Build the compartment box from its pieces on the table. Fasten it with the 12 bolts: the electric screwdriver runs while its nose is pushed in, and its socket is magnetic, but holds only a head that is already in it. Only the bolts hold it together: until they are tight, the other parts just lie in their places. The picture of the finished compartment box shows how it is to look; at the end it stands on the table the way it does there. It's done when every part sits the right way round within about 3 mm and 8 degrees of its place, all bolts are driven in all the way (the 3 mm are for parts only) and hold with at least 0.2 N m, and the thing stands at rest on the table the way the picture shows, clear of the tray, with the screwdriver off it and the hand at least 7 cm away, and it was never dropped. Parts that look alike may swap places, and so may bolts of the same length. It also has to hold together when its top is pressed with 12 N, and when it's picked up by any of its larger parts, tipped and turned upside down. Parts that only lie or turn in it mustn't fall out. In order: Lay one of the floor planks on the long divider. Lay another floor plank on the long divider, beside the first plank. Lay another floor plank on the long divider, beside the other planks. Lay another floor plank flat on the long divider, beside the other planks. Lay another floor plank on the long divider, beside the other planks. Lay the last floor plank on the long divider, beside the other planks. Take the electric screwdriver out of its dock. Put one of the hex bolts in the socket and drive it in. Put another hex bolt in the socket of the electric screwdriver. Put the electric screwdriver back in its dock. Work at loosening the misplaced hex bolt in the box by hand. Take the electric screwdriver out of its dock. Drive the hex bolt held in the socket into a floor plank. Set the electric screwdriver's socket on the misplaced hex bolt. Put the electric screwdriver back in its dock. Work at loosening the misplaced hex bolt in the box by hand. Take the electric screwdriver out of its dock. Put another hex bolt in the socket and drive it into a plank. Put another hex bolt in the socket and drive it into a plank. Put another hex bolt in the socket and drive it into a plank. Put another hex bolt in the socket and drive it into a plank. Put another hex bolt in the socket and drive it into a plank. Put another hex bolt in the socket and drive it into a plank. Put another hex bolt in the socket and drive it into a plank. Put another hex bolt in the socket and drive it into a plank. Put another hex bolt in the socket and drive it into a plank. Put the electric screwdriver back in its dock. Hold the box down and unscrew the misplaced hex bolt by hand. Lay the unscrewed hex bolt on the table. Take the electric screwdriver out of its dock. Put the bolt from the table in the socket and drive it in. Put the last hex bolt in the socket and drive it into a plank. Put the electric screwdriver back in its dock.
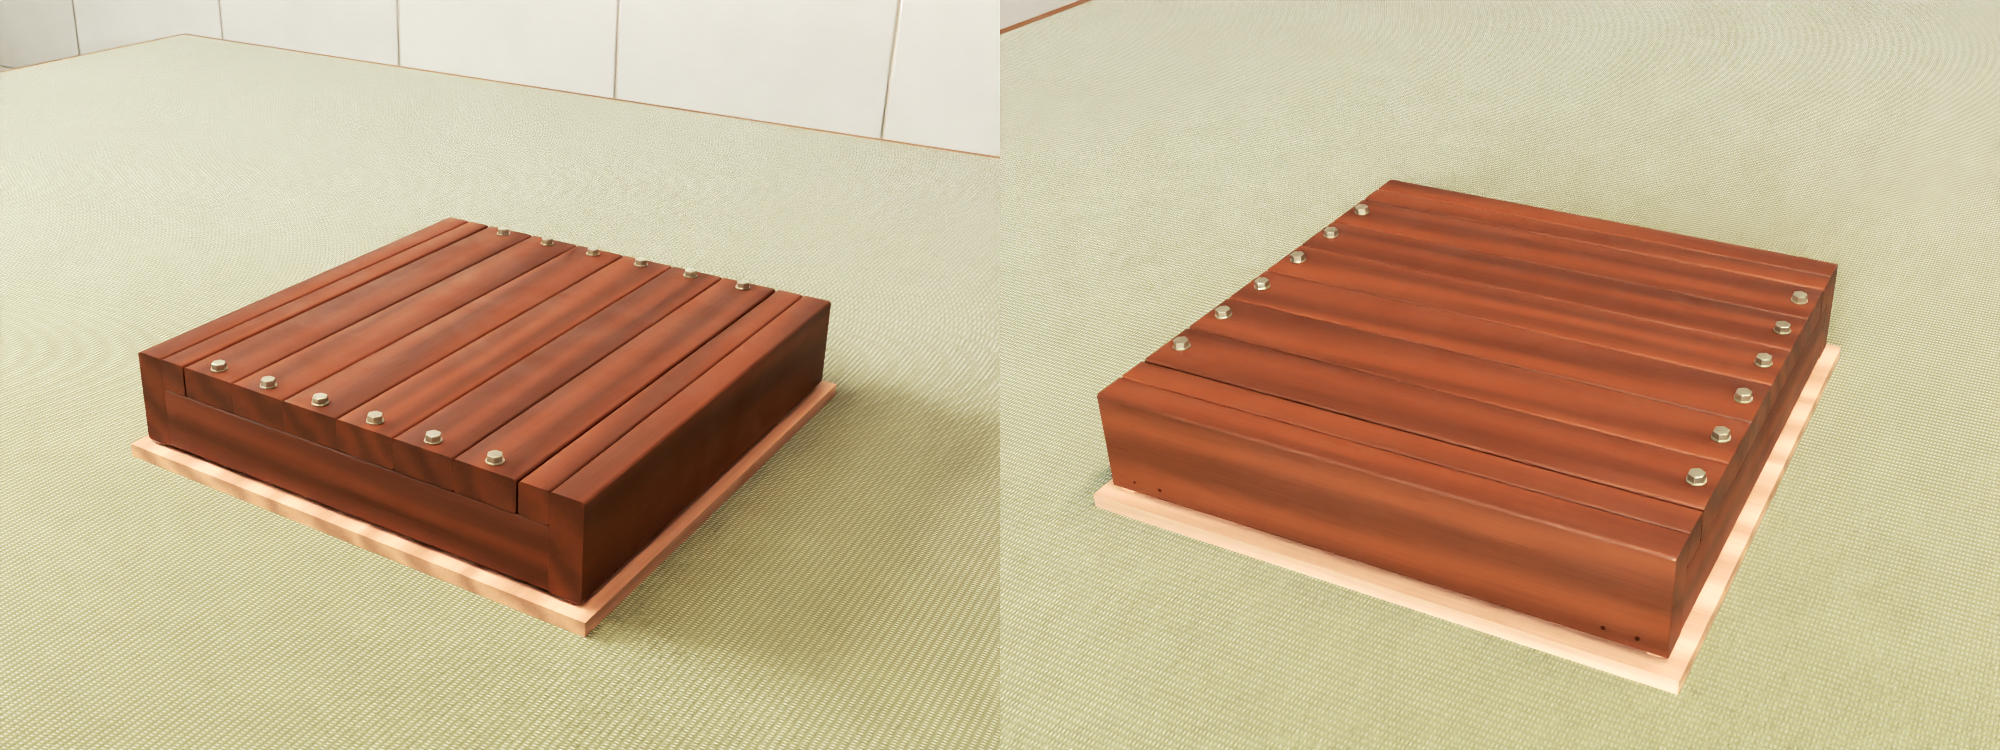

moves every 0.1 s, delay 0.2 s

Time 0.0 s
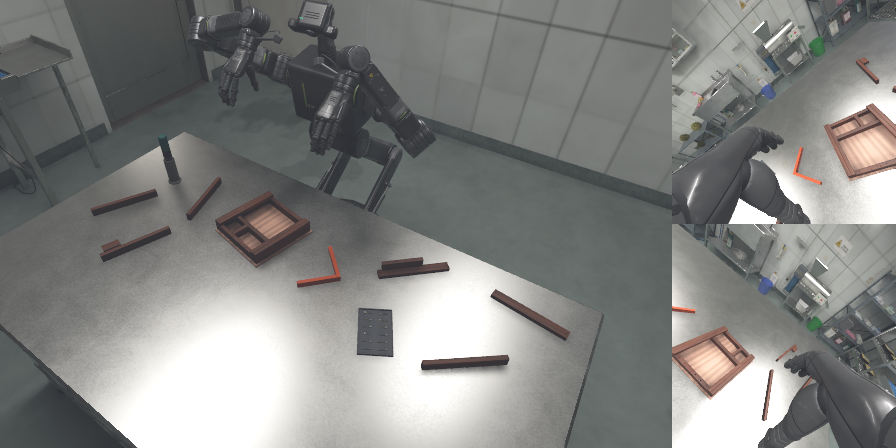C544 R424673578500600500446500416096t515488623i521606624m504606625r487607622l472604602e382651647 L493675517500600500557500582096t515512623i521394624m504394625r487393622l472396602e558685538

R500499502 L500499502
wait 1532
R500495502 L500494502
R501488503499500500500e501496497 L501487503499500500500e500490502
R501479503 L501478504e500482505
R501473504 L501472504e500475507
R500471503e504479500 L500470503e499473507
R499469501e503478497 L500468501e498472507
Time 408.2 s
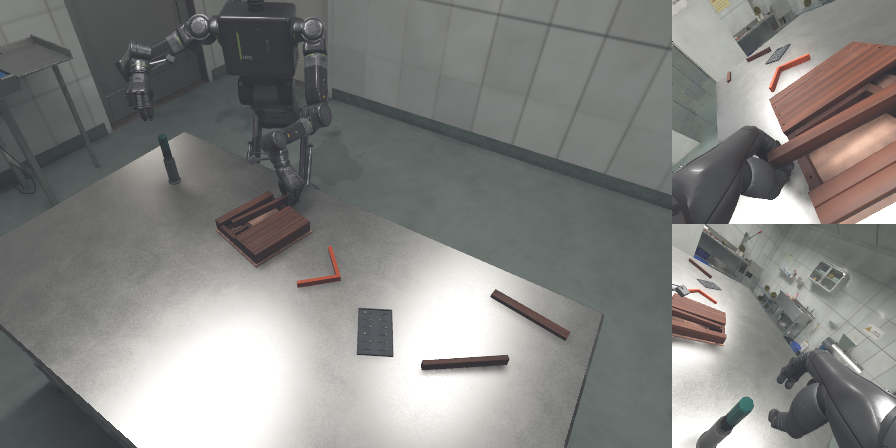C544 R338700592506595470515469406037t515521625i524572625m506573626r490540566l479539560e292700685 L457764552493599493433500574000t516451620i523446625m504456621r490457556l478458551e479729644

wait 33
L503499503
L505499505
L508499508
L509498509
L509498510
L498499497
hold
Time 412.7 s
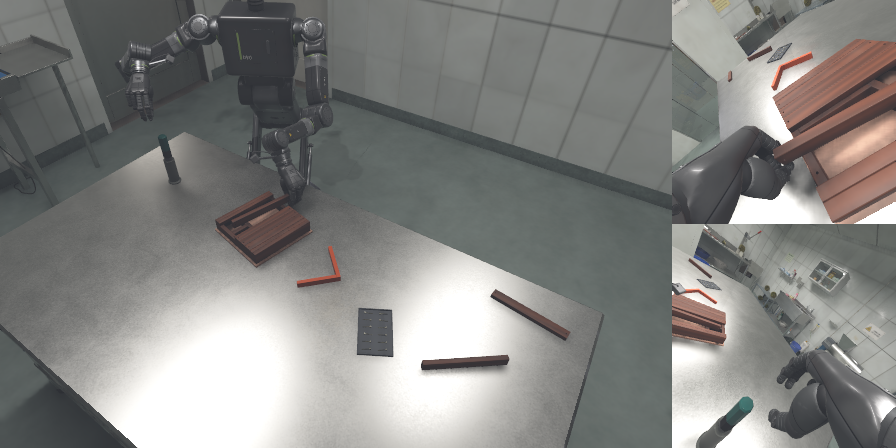C544 R337700592506595470515469406037t515521625i524572625m506573626r490540566l479539560e292700685 L459764554493599493433500574000t516451620i523446625m504456621r490457556l478458551e481730645

hold
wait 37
L503499503
L506499505
L509498508
L510495509l499500500e514502504
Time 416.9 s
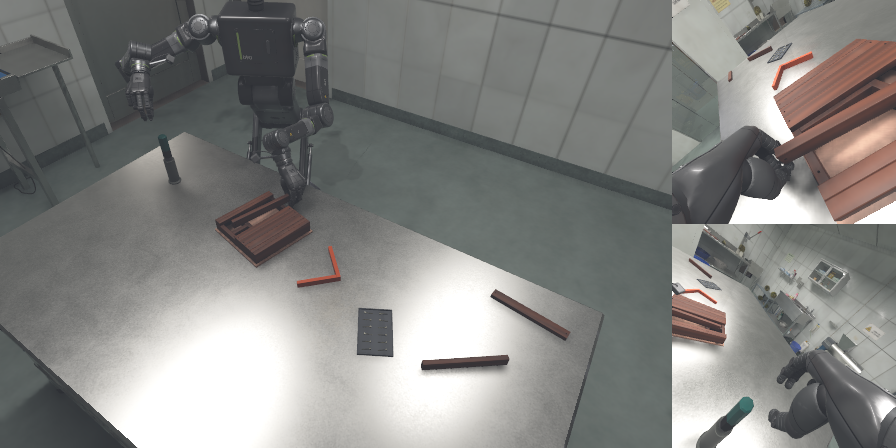C544 R337700592506595470515469406037t515521625i524572625m506573626r490540566l479539560e292700685 L459764555493599493433500574000t516451620i523446625m504456621r490457556l478458551e481730646

L509489508t502490496i499510496m501501499r500500501l500501501
L507483507t500507502i500498499m502489503r500501504l500500503
L505475506t499521504i501490500m500480504r500501506l501503506
L504470505t498524504i500489500m501483503r500502508l501501504
L504467503t498518503i500490501m501485502
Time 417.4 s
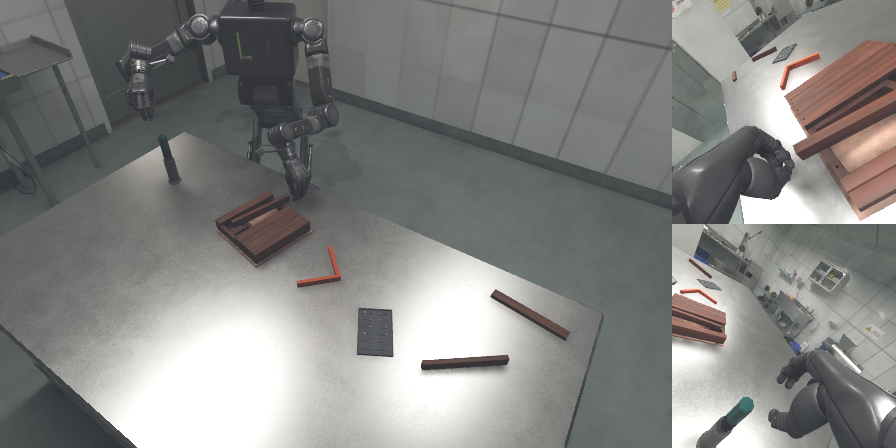C544 R338700592506595470515469406037t515521625i524572625m506573626r490540566l479539560e292700685 L463760558493599493433501574000t517451620i524445625m505453621r490458557l478459552e487731648

L504467502m501493501l500500502
L503467502r500500502
L502468502e503489490
L502474502l501500502
L502482502
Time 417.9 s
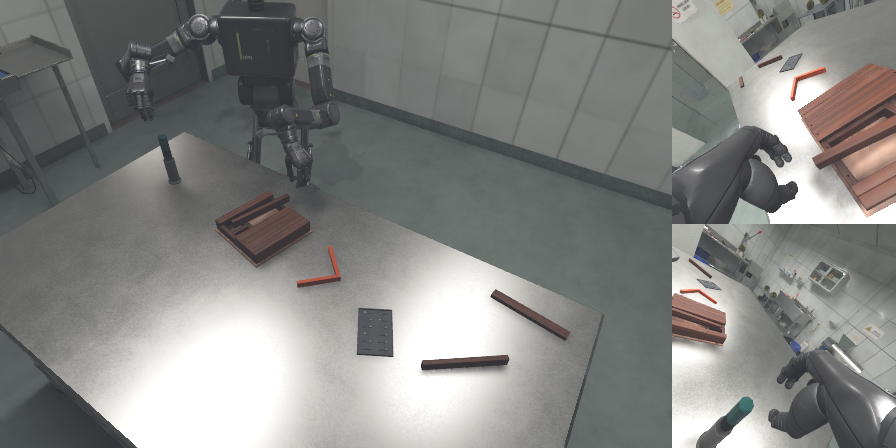C544 R337700592506595470515469406037t515521625i524572625m506573626r490540566l479539560e292700685 L464743560493599493433501574027t515474624i523432625m507432625r490460566l478461558e488728644

L502491501
L501495501
hold
hold
hold
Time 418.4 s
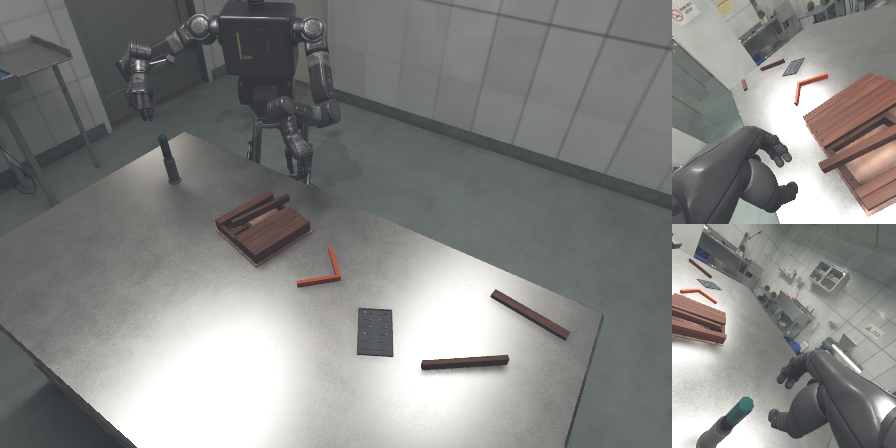C544 R337700592506595470515469406037t515521625i524572625m506573626r490540566l479539560e292700685 L465737560493599493433500574028t515474624i523432625m507432625r490460567l479461560e488725641

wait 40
Rt500503500i500498500m500498500
R506499494502499501500i500499500 L504495503499503500500
R513499485504497501500t501509498i500496499m500496499r500500499l500500499 L507490505498507499500
R521499475505494501500t501515497i499493499m500493498r500500497l500500497 L510486508497510498500
R525500469507493502500t501515496i499492498m500493497l501500497 L512484511496512498500
R529500464508492503500t499495501i500501501m501501501r500500502l500500501 L513481514496514498500
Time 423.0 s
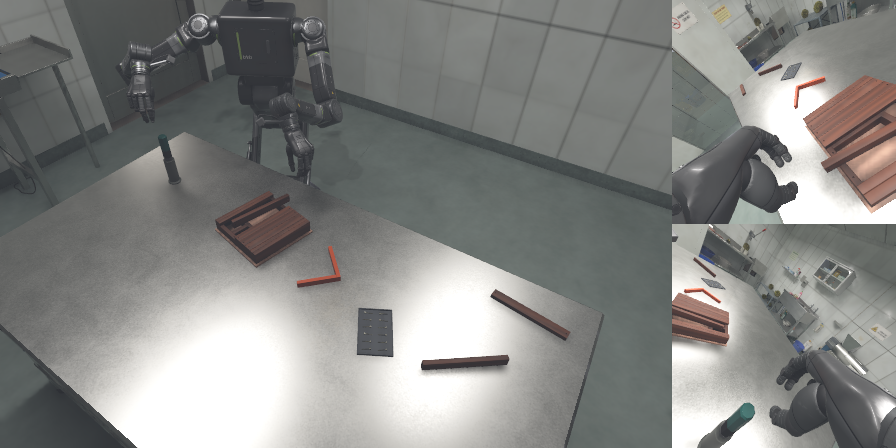C544 R341700588506596473518473406027t515527624i524569625m506569625r490540565l479539559e294701680 L466734561493599491438503578028t515474624i523432625m507432625r490460567l479461560e490725642

R531500461509491503500r500500502l500500502 L515479515495516498500
R532500459509491503500r500500502 L515478516495517497500
R532500459509492503500t500496501m500501500l500500501 L515478516495517497500
R529500463508492503500 L515477515496517497500
R525499467507493503500 L516477515496517497500
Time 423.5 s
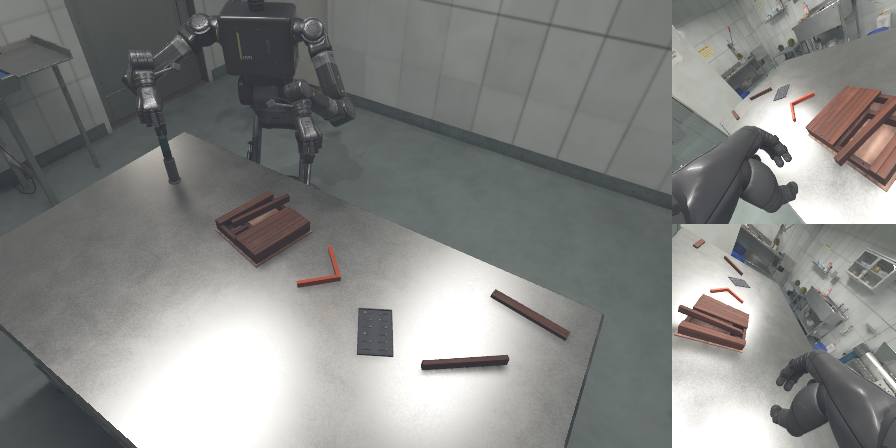C544 R356701568504599490534489406027t515526624i524568626m507568625r490540565l479539559e310699654 L473724568495599485461512591028t515474624i523432625m507432625r490460567l479461560e503726648

R519499475505495502500 L515477514495517497500
R513499484503497501500 L515478514495517497500e530491513
R506500492501498500500 L515477515495517498500
L514477515495517498500
L514477515495517497500
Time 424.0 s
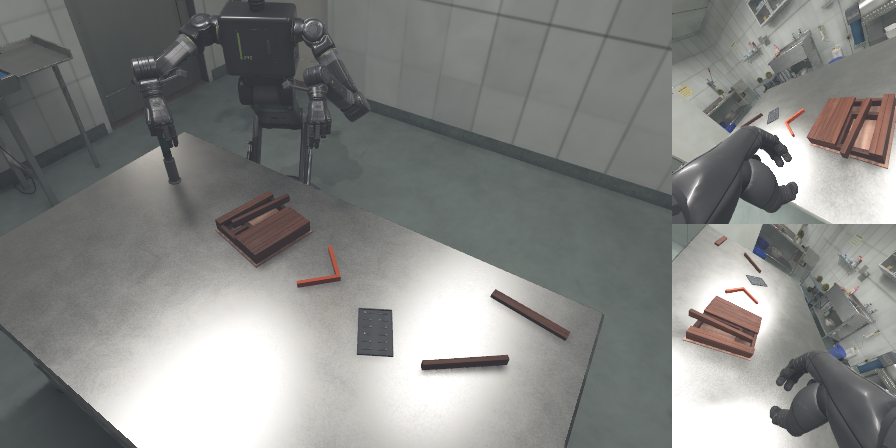C544 R366702556500600501543501410029t515525625i524568626m507568625r490540566l479539560e326691638 L480714573495598479488521597028t515474624i523432625m507432625r490460567l479461560e517723654

R499499501 L514479513496516497500
L513482512496514498500
L511484510496512498500
L507488509497509498500
L505491507498506499500
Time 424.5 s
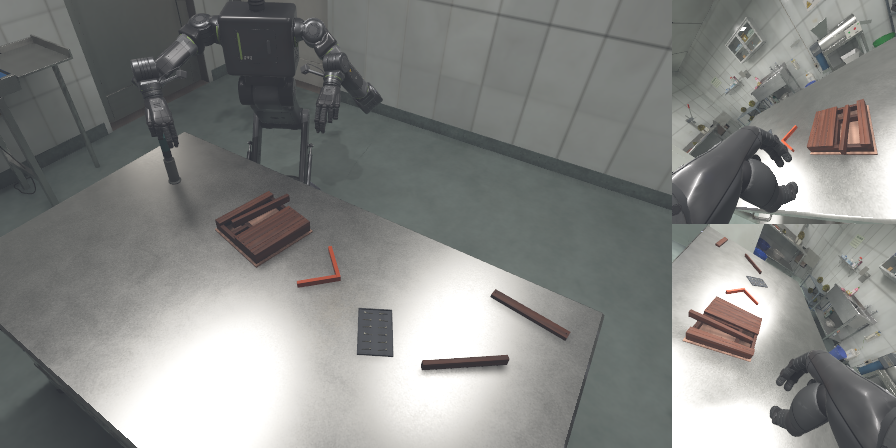C544 R366702555501600501543500410029t515525625i524568626m507568625r490540566l479539560e327690638 L488703580493596472520529594028t515474624i523432625m507432625r490460567l479461560e529718661

L502495504499504500500
hold
hold
L500498501
hold
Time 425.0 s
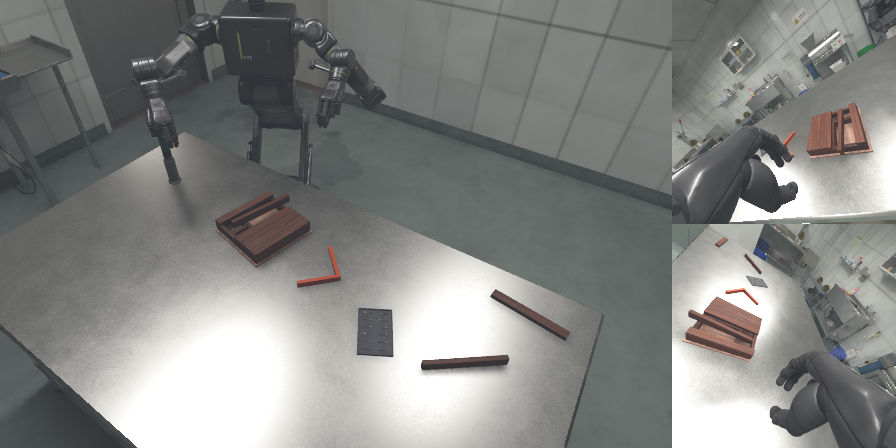C544 R367702555501600501543500410029t515525625i524568626m507568625r490540566l479539560e327690638 L489700582491595470528531591028t515474624i523432625m507432625r490460567l479461560e533717664

B501502503
B507509515
B515521532
B522532549
B526539558
B527540560
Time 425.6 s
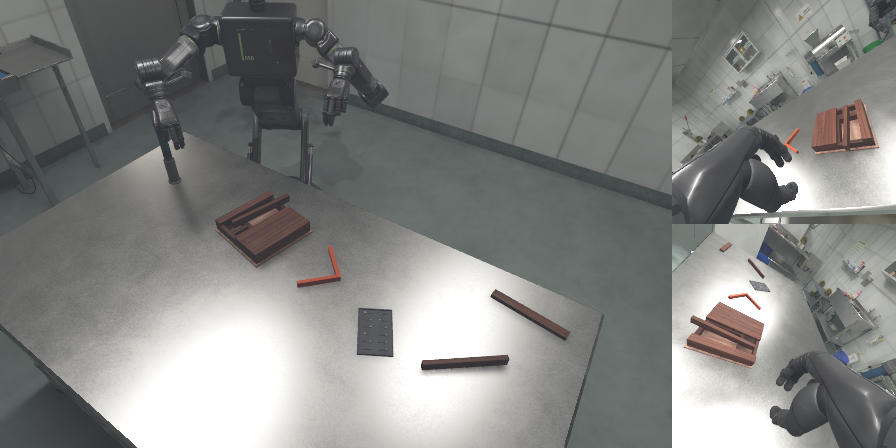C544 R376701550502600500547499412029t515525625i524568626m507568625r490540566l479539560e334690630 L497698584494595469524531592028t515474624i523432625m507432625r490460567l479461560e539716666

B524536554
B518527541
B510515524
hold
R494499502
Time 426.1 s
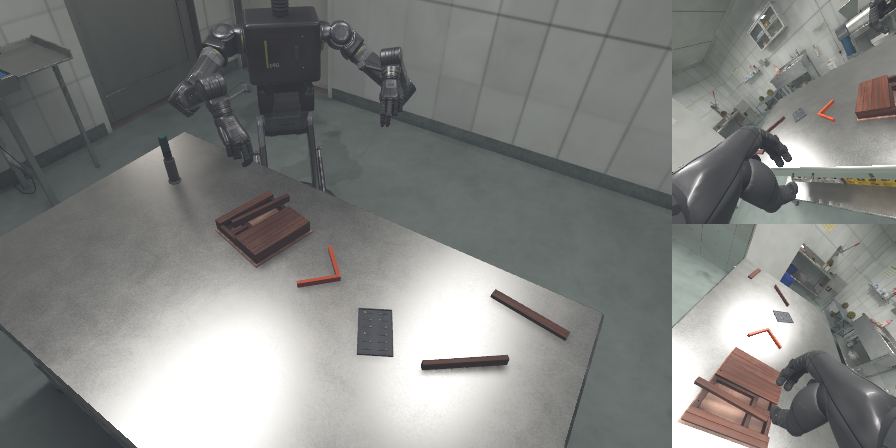C544 R430702530500600501564501423029t515525625i524568626m507569625r490540566l479539560e370690602 L543700587498595469505531595028t515474624i523432625m507432625r490460567l479461560e564716678

hold
hold
hold
hold
hold
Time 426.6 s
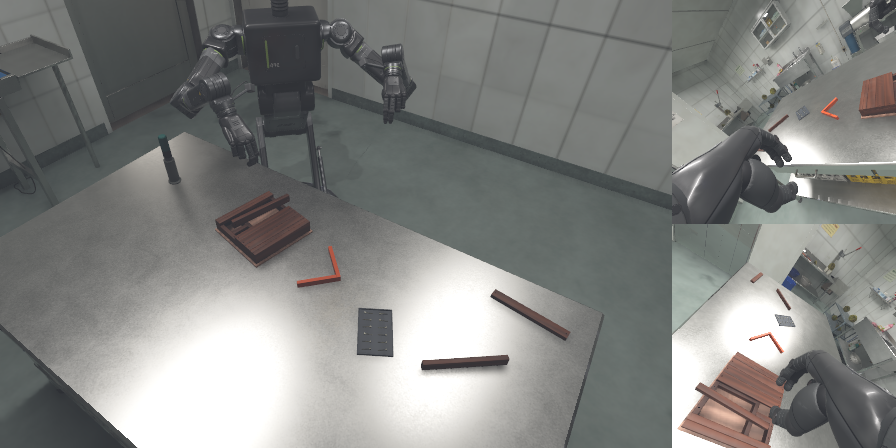C544 R431702531501600501565500424029t515525625i524568626m507569625r490540566l479539560e373690601 L543699588500595469504531595028t515474624i523432625m507432625r490460567l479461560e565716679

hold
hold
hold
hold
R500502501
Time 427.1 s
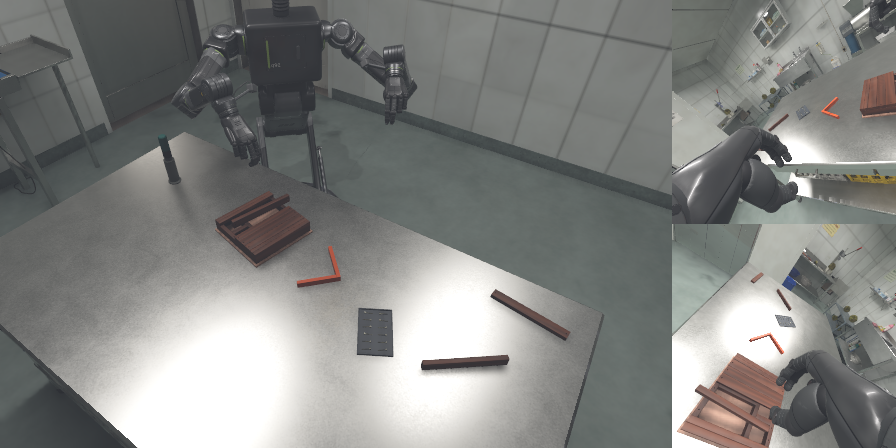C544 R432701530500600501565500424029t515525625i524568626m507569625r490540566l479539560e373690601 L544699588499595469504531595028t515474624i523432625m507432625r490460567l479461560e565716679

R499509501
R498517500
R498522500
R498526501
R499529502
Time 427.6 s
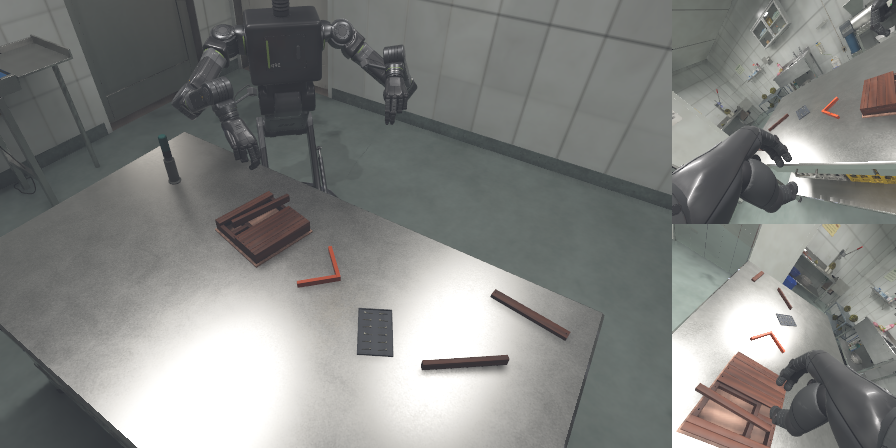C544 R432704530500600501565500424029t515525625i524568626m507569625r490540566l479539560e372693601 L544700588499595469504531595028t515474624i523432625m507432625r490460567l479461560e565716679

R499531502
R499532501
R500532501
R500533501
R500532501
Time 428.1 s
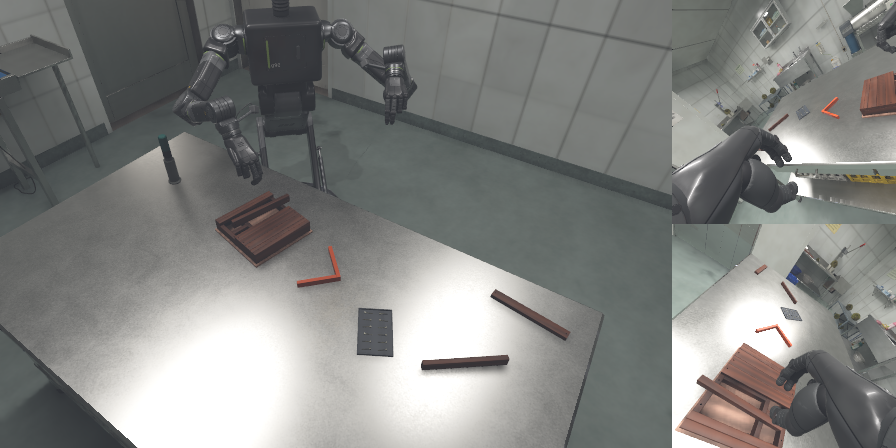C544 R432721530500600501565500424029t515525625i524568626m507569625r490540566l479539560e371701605 L544700588499595469504531595028t515474624i523432625m507432625r490460567l479461560e565716679

R500530501
R500527501
R500524501
R500520501
R500513500
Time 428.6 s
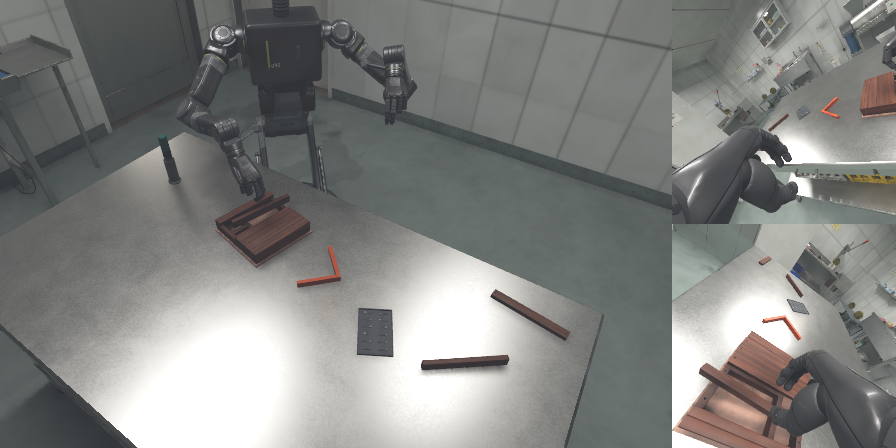C544 R432737530500600501565500424029t515525625i524568626m507569625r490540566l479539560e371708608 L544700588499595469504531595028t515474624i523432625m507432625r490460567l479461560e565716679

R500507500
R500502501
hold
R499499501
hold
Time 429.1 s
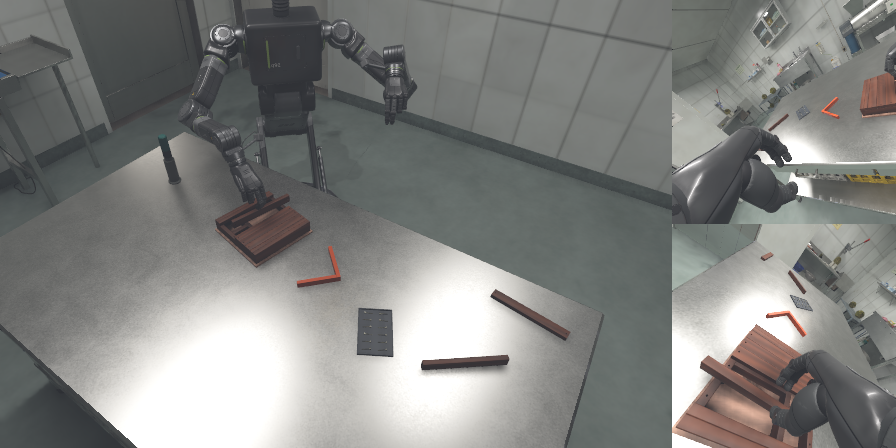C544 R433744530500600501565500424029t515525625i524568626m507569625r490540566l479539560e371711610 L544700588499595469504531595028t515474624i523432625m507432625r490460567l479461560e565716679

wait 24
R499502500
R499508500
R499513500
R499515500
R499514501
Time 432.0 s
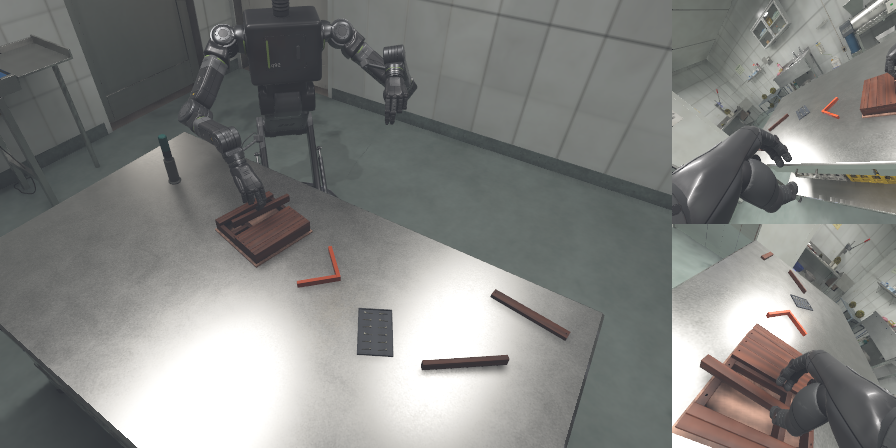C544 R432746530500600501565500424029t515525625i524568626m507569625r490540566l479539560e372711610 L544700588499595469504531595028t515474624i523432625m507432625r490460567l479461560e565716679

R499513501499499501500
R499510501
R500506501500500500500
R500502501
hold
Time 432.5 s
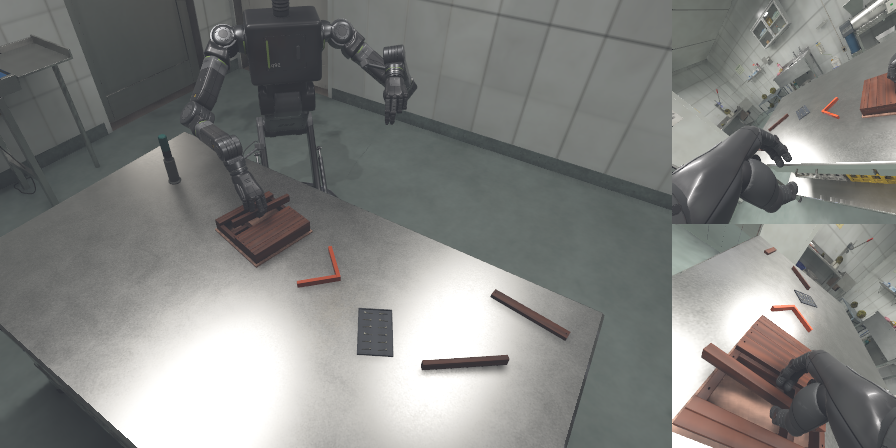C544 R432753530500600500565501424029t515525625i524568626m507569625r490540566l479539560e372714611 L544700588499595469504531595028t515474624i523432625m507432625r490460567l479461560e565716679

hold
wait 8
Rt500504500i500496500m500498500
Rt500506500i500494500m500495500
Rt500506500i500494500
Rt500505500i500494500m500495500
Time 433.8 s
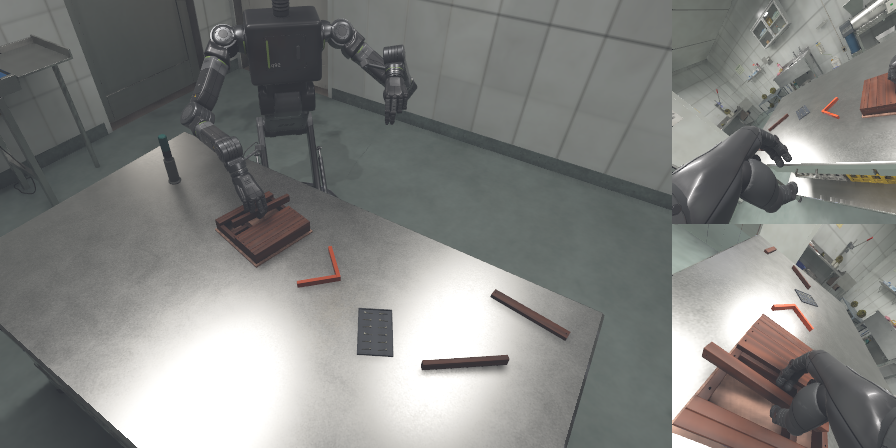C544 R432754530500600501565501424027t515526625i524567626m507568625r490540566l479539560e372714611 L544700588499595469504531595028t515474624i523432625m507432625r490460567l479461560e565716679

Rt500505500i500494500m500495500
Rt500505500i500494500m500495500
Rt500500499i500498499m500495500
Rt500500499m500495500
Rt501508498i499495498m500499499
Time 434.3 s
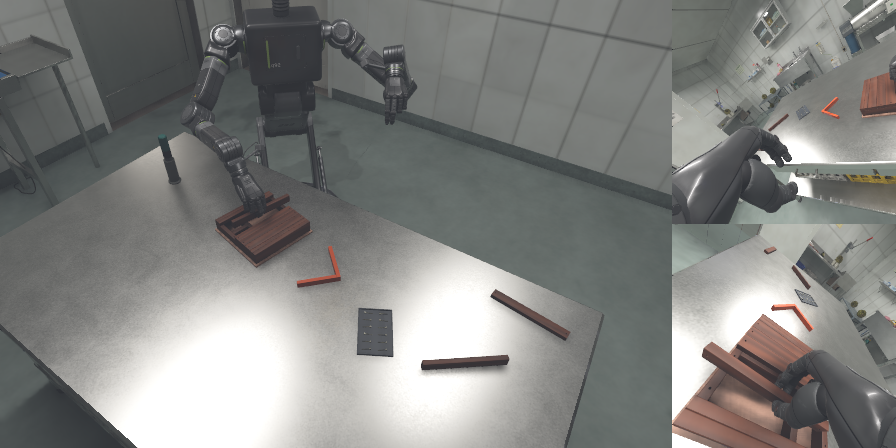C544 R432754530500600501565501424011t515533625i524559626m507560625r490540566l479539560e372714611 L544700588499595469504531595028t515474624i523432625m507432625r490460567l479461560e565716679

Rt502516496i499492498m499497498r500500498l500500498
Rt502522493i498490497m499494496r500500497
Rt502521493i498489496m499492496l501500497
Rt502520493r500500497
Rr500500497l501501498
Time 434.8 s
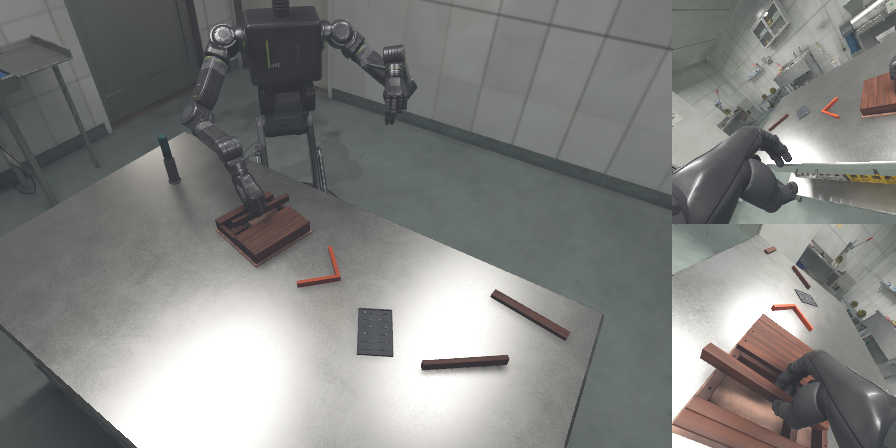C544 R432754530500600501565501424009t515535624i524558626m506559625r490540563l479539558e372714611 L544700588499595469504531595028t515474624i523432625m507432625r490460567l479461560e565716679

Rr500500497l500500498
Rr500500497l500500498
Rl500500498
Rr500501497l500501498
Rl500501498
hold
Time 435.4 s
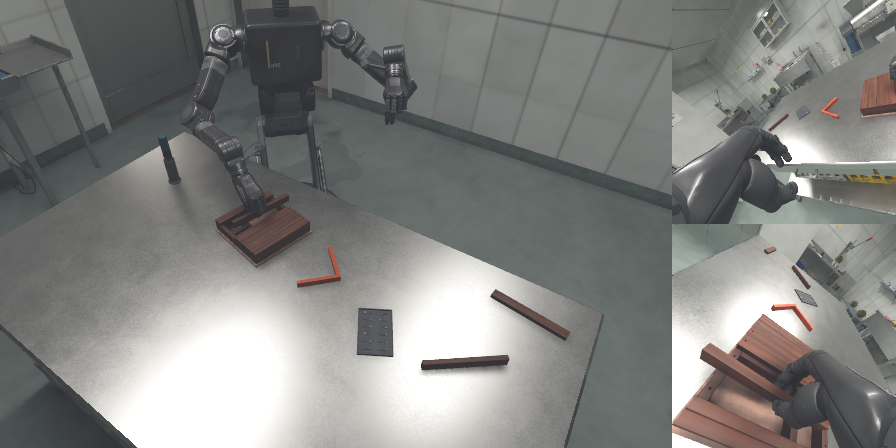C544 R432754530500600501565501424009t515534624i524558626m506558625r491540559l479540553e372714611 L544700588499595469504531595028t515474624i523432625m507432625r490460567l479461560e565716679

Rr499501499l500501499
Rl500501499
Rr499501499
Rr500502499
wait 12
Rm500492496
hold
hold
hold
hold
hold
hold
hold
hold
hold
hold
R499498501 L497499501499500499500t500503500i500496500m500497500
R499493501 L486498500497499497500t500508500i500491500m500492500
R499485501 L474498500495497495500
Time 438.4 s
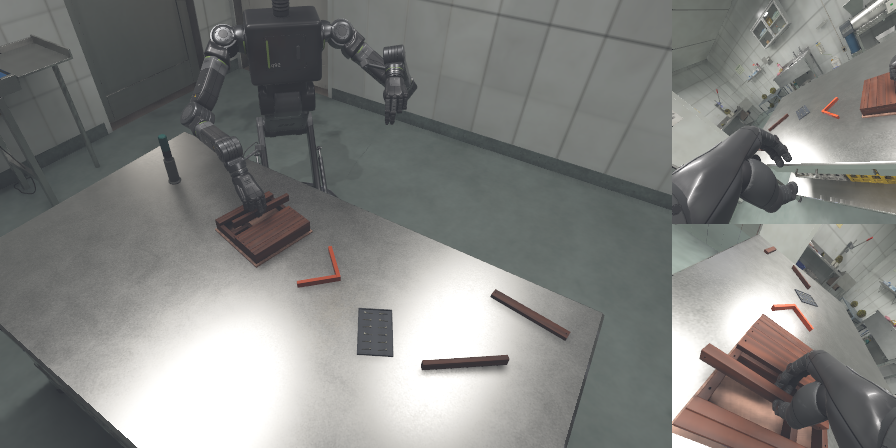C544 R432754530500600501565501424009t515534624i524557626m507558625r490543556l478542551e372714611 L544700588499595469504531595028t515474624i523432625m507432625r490460567l479461560e565716679

R499475500 L464497499493496492500
R500468502501500500500 L457497498491495491500
R504465505504501499500 L453497498490495490500
R508466509507501499500 L451497499489495489500
R513468513511502499500e509482488 L450498498489495489500
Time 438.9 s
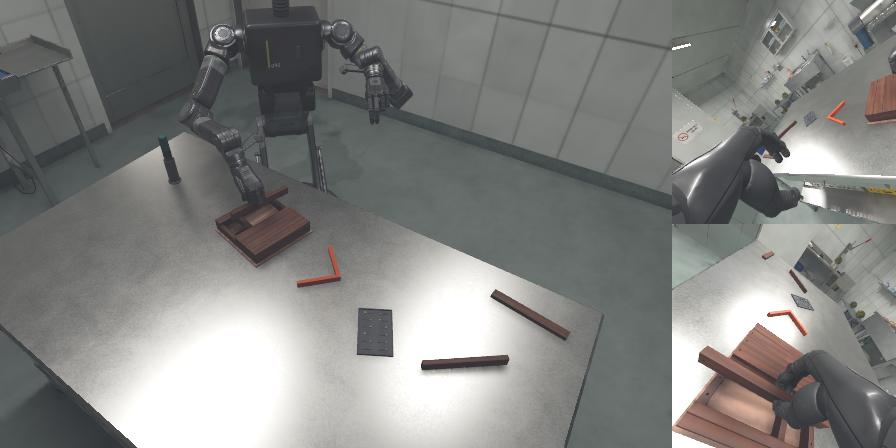C544 R433743531500600502565501424009t515534624i524557626m507559625r490543556l478542551e372711610 L529699587513590458502542591044t515482624i523423625m507424625r490460567l479461560e561719673

R518471516514502499500 L450499497489494489500
R522476519517503498500 L451499498489494489500
R525479522518503498500 L451498499489494489500
R526481523519503498500t503520493 L451498499489494489500
R526482523519502498500 L451499499489495489500
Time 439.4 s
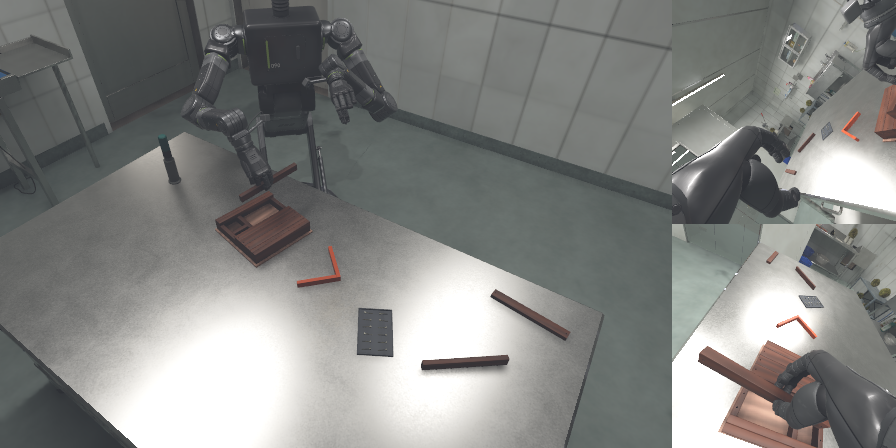C544 R440730538503598522562515423009t515534624i524557626m507558625r490543556l478542551e378703604 L506698585532578446503556583044t515482624i523423625m507424625r490460567l479461560e544726658

R526481522519502498500 L452499498490495489500e462501479
R525481522518503499500 L456500497490495490500
R522484519516503499500e518485494 L466501495491496492500
R518488516514502499500 L478504492493497494500
R513490512510501499500e507488496 L490505490496498496500
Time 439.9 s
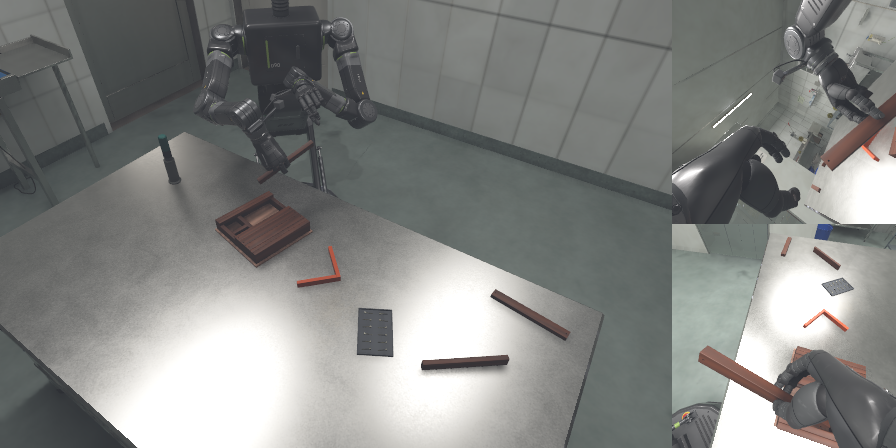C544 R454720552508583555559541430009t515535624i524557626m507558625r490543556l478542551e390696600 L480697583553557437509571570044t515482624i523423625m507424625r490460567l479461560e524727646

R509492509507501499500 L498506490498499498500
R504495505m499491496 L503505492499500499500
L504504494
L503501497
hold
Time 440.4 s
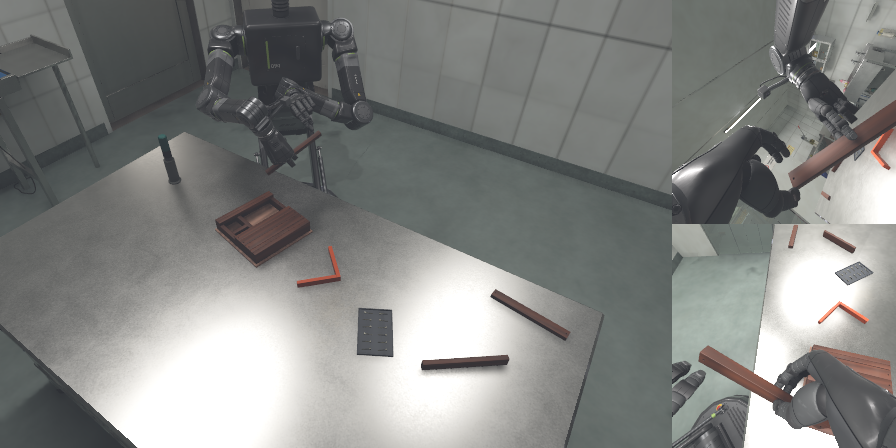C544 R459717556510575566558549435009t515535624i524557626m507558625r490543556l478542551e394692599 L476700578558550435511574567044t515482624i523423625m507424625r490460567l479461560e520728644

hold
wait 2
B498497495
B492489482
B483478464
B474468448
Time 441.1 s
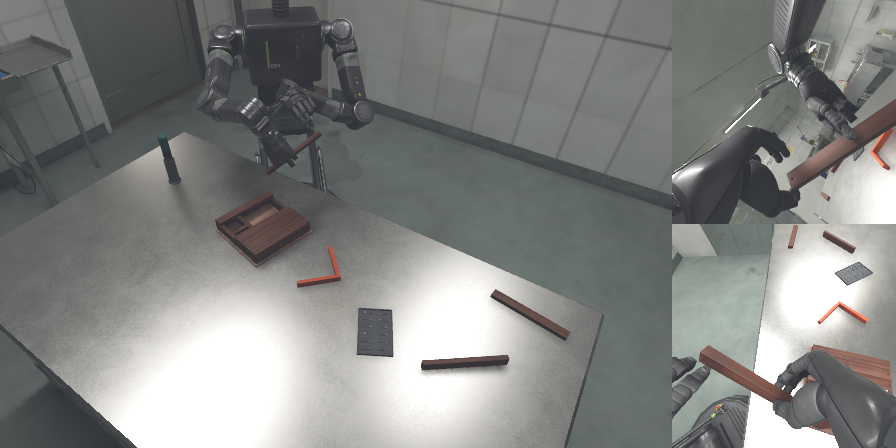C544 R459717556510575566558549435009t515535624i524557626m506558625r490543556l478542551e393692599 L477700577557550435511574567044t515482624i523423625m507424625r490460567l479461560e520728644

B470463440
B470462439
B475468448
R506500498 B482477462
B492490482
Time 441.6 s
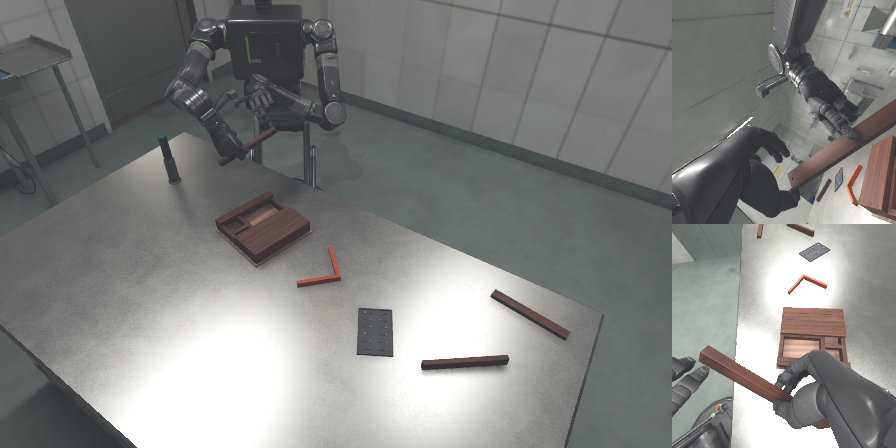C544 R414716567522575562546549425009t515535624i524557626m506558625r490543556l478542551e359692620 L435700584544550425523574563044t515482624i523423625m507424625r490460567l479461560e491728642

hold
hold
Rt504520493 L500500499500500500500
L496498503
hold
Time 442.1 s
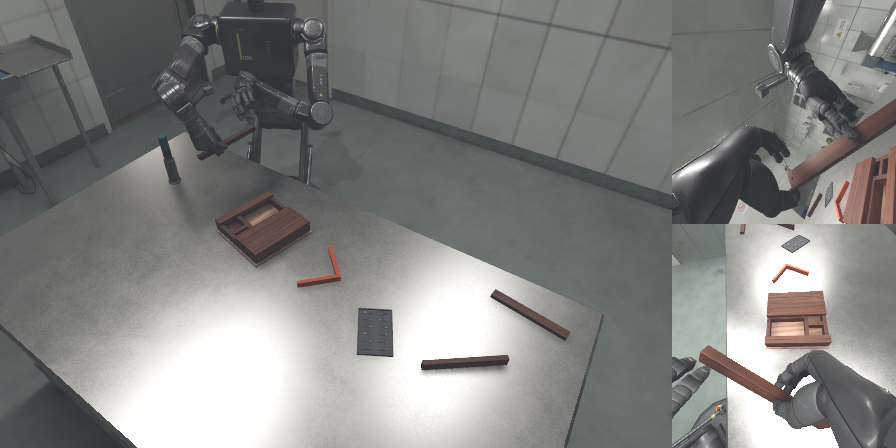C544 R401717572526575561540549423009t515535624i524557626m506558625r490543556l478542551e348692630 L423700587539550423527574562044t515482624i523423625m507424625r490460567l479461560e482728642

Rt503520493
hold
hold
hold
hold
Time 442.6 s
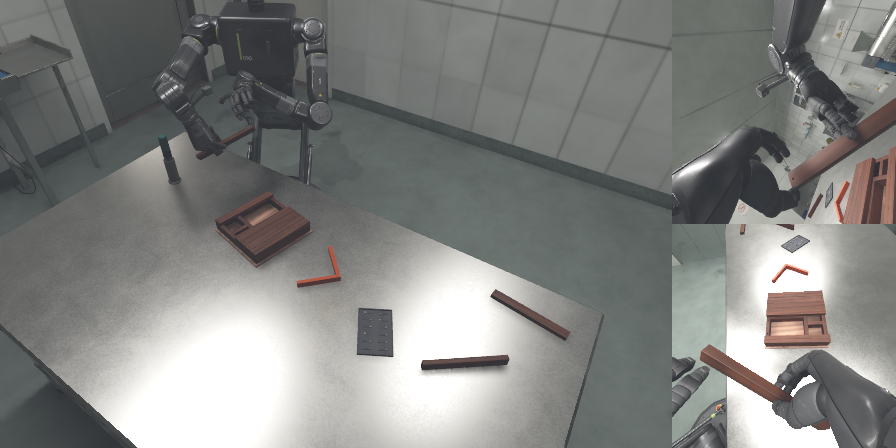C544 R400717572526575561540549423009t515534625i524557626m506558625r490543556l478542551e347692630 L422700588539550423527574562044t515482624i523423625m507424625r490460567l479461560e481728642

hold
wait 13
Rt502520493
hold
hold
Rt503520493
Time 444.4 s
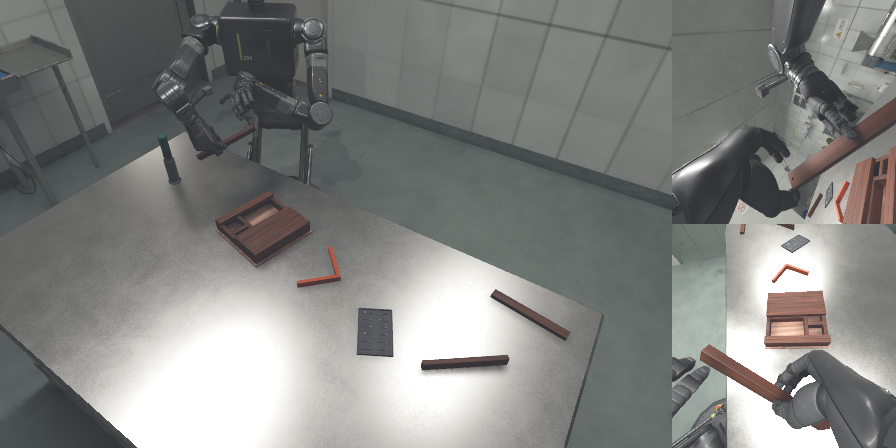C544 R400717572526575561540549423009t515534624i524557626m506558625r490543556l478542551e348692630 L422700588539550423527574562044t515482624i523423625m507424625r490460567l479461560e481728642

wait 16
Rm500491495
hold
hold
Rm499492496
hold
hold
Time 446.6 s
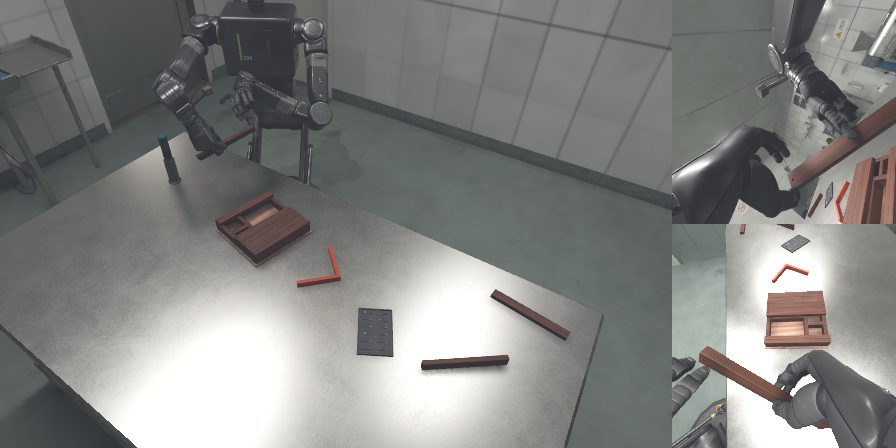C544 R400717572526575561540549423009t515534624i524557626m507558624r490543556l478542551e348692630 L422700588539550423527574562044t515482624i523423625m507424625r490460567l479461560e481728642

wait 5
L501500499
L503502495499498500500
L505504492
L505505490499497501500
L505505490
L505505492
L505504494
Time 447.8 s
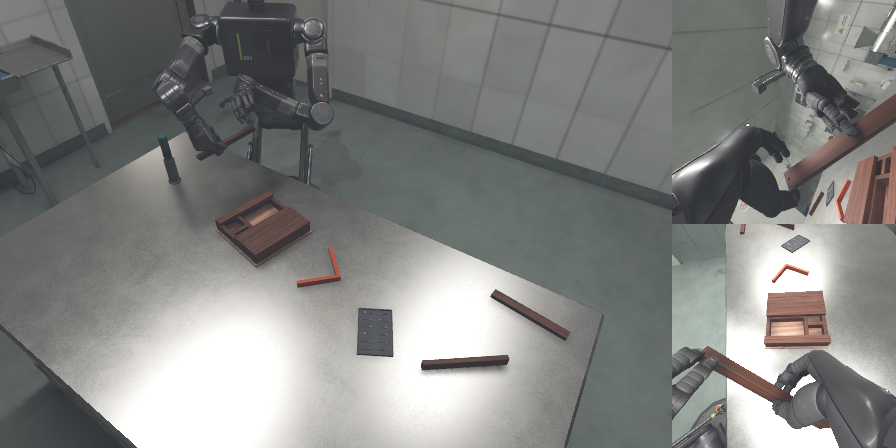C544 R400717572526575561540549423009t515535624i524557626m507558624r490543556l478542551e348692630 L424702584541549423525575562044t515482624i523423625m507424625r490460567l479461560e482728642

L504502496
Rt503520493 L502501498
hold
hold
hold
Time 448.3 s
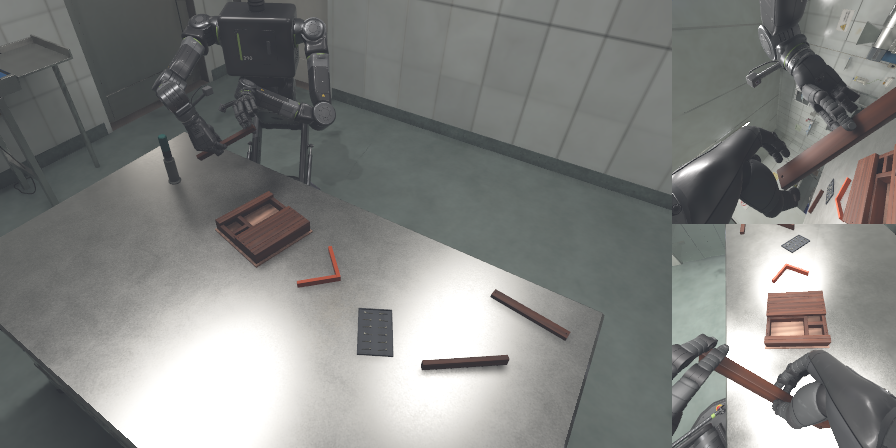C544 R400717572526575561540549423009t515535624i524557626m507558624r490543556l478542551e348692630 L426704581542549424524575562044t515482624i523423625m507424625r490460567l479461560e484728643

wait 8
Rt504520492 L501499501
hold
hold
Rt503520493
hold
hold
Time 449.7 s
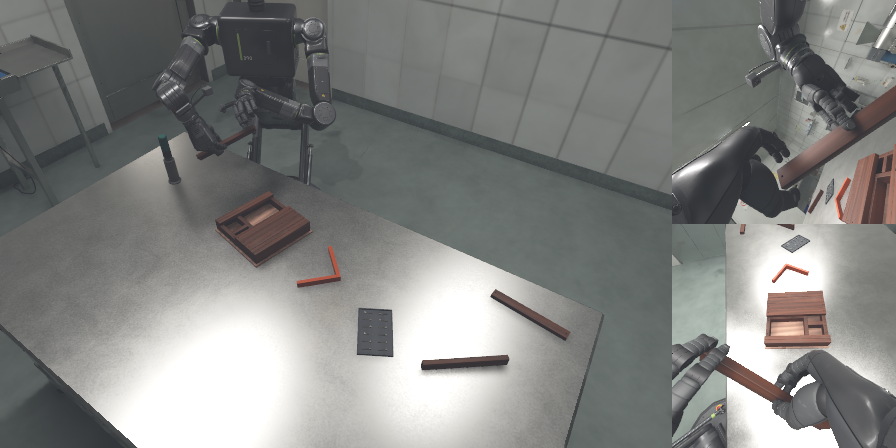C544 R400717572526575561540549423009t516535624i524558626m507558624r490543556l478542551e348692630 L426704581542549424525575562044t515482624i523423625m507424625r490460567l479461560e484728643

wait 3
L501500502t500498500i500501500m500501500
Lt500494500i500505500m500505500
hold
Lt500495500i500505500m500505500
Lt500496500i500505500m500505500
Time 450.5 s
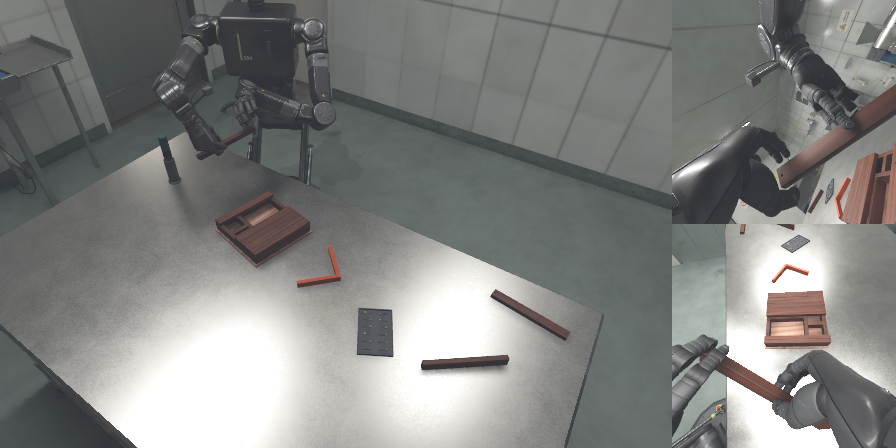C544 R400717572526575561540549423009t515535624i524557626m507558624r490543556l478542551e348692630 L426704581542549424525575562040t515480624i523425626m507426625r490460567l479461560e484728643

Lt500497500i500505500m500505500
Lt500496500i500505500m500505500
Lt500496500i500505500m500505500
Lt500501500i500506500m500501500
Lt501492498i500504499m500504498r500500499
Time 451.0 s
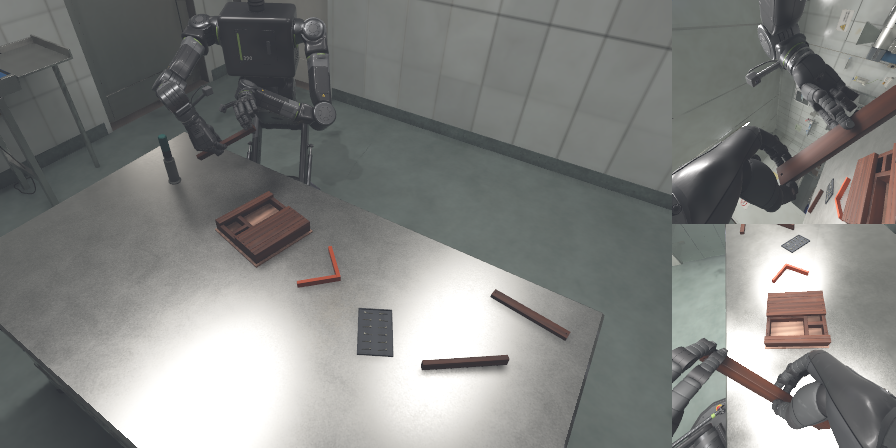C544 R400717572526575561540549423009t515535624i524557626m507558624r490543556l478542551e348692630 L426704581542549424525575562026t515474624i523433626m507433626r490460567l479461560e484728643

Lt502479494i499508497m499509496r500500497l500500498
Lt503468488i498512495m499513494
Lt503469488i498514495m499514494r500500497l501500497
Lt503469488i498515495m499515494r500500497
Lr500500497l501500498
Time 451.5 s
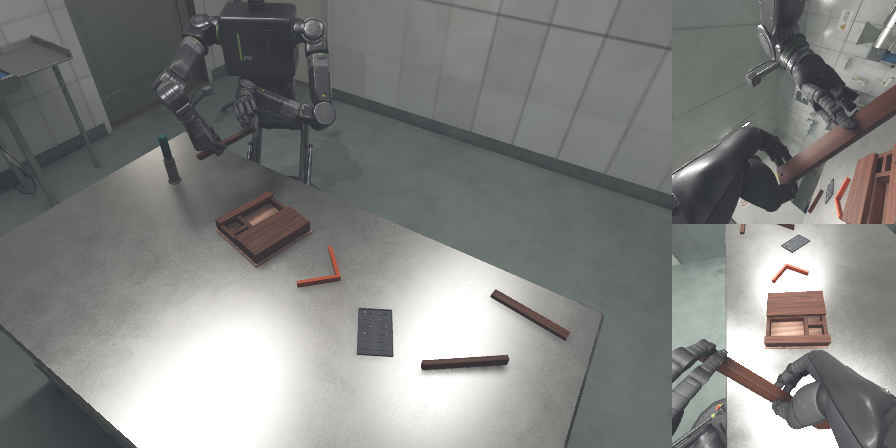C544 R400717572526575561540549423009t515535624i524557626m507558624r490543556l478542551e348692630 L426704581542549424524575562022t515472624i524435625m506435625r490460564l479461558e484728643

Lr500500497l500500498
Lr500500497l500500498
Ll500500498
Lr500499497l500499498
Ll500499498
hold
Lr500499499l500499499
